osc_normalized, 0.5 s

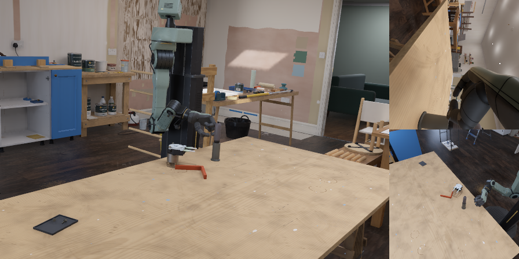R 156 447 102, 27 80 -53, -89 42 18, 1, tips 22 42 129, 24 71 131, 8 53 90, -13 48 80. Base. Camera 1903 1707 615, -77 -60 -22, -63 77 7

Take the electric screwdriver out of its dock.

[0.176, 0.056, 0.146, 0.428, -0.354, 0.060, 0.98, 0.000, 0.000, 0.000, 0.000, 0.000, 0.000, 0.000, 0.000, 0.000, 0.000, 0.000, 0.000, 0.000, 0.000, 0.000]
